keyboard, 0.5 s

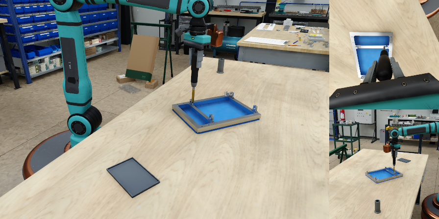R 130 297 1037, -1 100 -1, -59 0 81, 35. Base. Camera 518, 0 44 90, 100 0 0

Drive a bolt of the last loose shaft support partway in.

> f6 x35
